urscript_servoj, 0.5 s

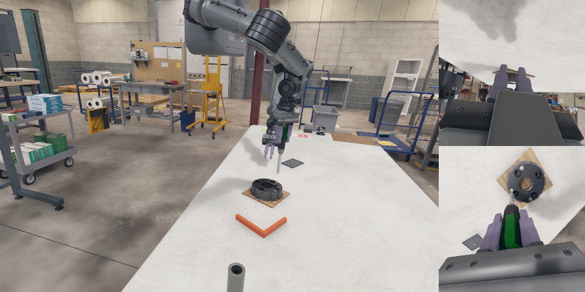R joints 73 30 -104 108 -72 -21 34, 362 -116 249, -1 1 -100, -73 -69 0, 28. L joints 45 43 -127 88 11 5 -142, 258 128 64, 10 -69 -71, 99 14 0, 18. Torso joints 638. Base. Camera 525 -1080 549, -40 85 -34, 90 43 4
servoj([1.2699, 0.5205, -1.8215, 1.8865, -1.2597, -0.3635, 0.5848]) # right
rq_move(178) # right
servoj([0.7931, 0.7519, -2.2225, 1.5407, 0.1990, 0.0873, -2.4811]) # left
rq_move(206) # left
set_torso([0.638])
set_base([0.000, 0.000, 0.0000])

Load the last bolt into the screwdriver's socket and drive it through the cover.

servoj([1.2708, 0.5212, -1.8209, 1.8884, -1.2606, -0.3635, 0.5863]) # right
rq_move(254) # right
servoj([0.8514, 0.7598, -2.2434, 1.5740, 0.1364, 0.0310, -2.5093]) # left
rq_move(135) # left
